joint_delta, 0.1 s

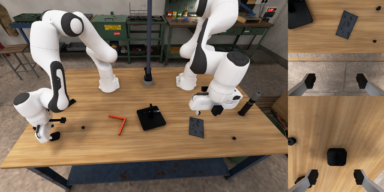R joints -32 27 2 126 -1 27 44, 537 -635 65, 0 0 -100, 96 29 0, 70. L joints 9 6 5 118 -1 56 14, 612 230 290, 0 0 -100, 0 100 0, 80. Camera 991 -105 770, -72 5 -69, 6 100 1

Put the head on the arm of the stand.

R503506496498497492505500 L500500500500500501500500
